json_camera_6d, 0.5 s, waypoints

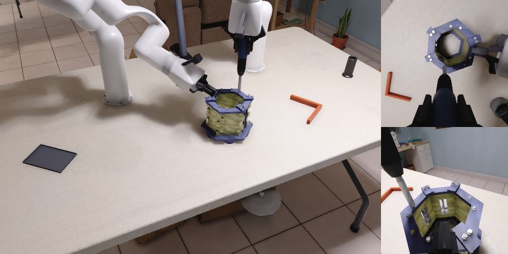R 66 -131 1234, 83 54 -11, -49 62 -61, 0. L 174 -268 1147, 0 78 62, -95 -20 25, 34. Camera 1572, 0 -79 -62
{"right": {"position": [0.066, -0.131, 1.234], "rotation": [0.263, -0.567, -0.781, -0.488, 0.620, -0.614], "gripper": 0.000}, "left": {"position": [0.174, -0.268, 1.147], "rotation": [-0.317, 0.590, -0.743, -0.948, -0.195, 0.250], "gripper": 0.034}}

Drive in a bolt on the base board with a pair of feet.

{"right": {"position": [0.064, -0.126, 1.240], "rotation": [0.277, -0.553, -0.786, -0.489, 0.623, -0.610], "gripper": 0.000}, "left": {"position": [0.173, -0.263, 1.152], "rotation": [-0.318, 0.589, -0.743, -0.948, -0.196, 0.250], "gripper": 0.000}}
